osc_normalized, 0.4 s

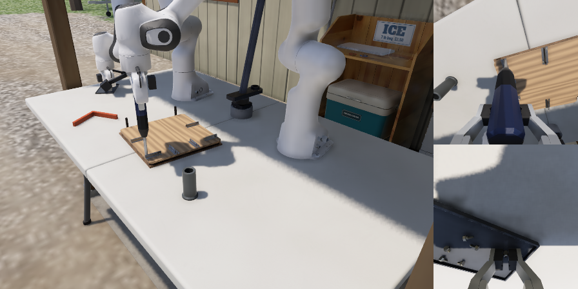R 332 -678 20, 0 0 -100, 17 99 0, 7. L 528 90 217, 0 -1 -100, -37 -93 1, 33. Camera 946 966 587, -56 -67 -48, -77 64 0

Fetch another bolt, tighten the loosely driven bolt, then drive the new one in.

[0.000, 0.001, -0.012, 0.000, 0.000, 0.000, 0.73, 0.000, -0.001, 0.000, 0.000, 0.000, 0.000, 1.00]
